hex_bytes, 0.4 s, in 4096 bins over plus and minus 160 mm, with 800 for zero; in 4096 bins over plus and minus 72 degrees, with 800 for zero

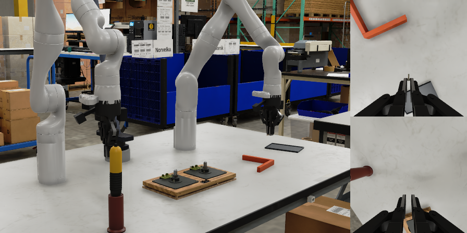R -190 345 1353, 0 100 0, -42 0 91, 11. L 399 408 1957, 0 100 0, -55 0 84, 6. Camera 1275, 0 18 98, 100 -1 0

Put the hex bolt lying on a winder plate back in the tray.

800800800800800800DF03E59208C38028087E6FFF
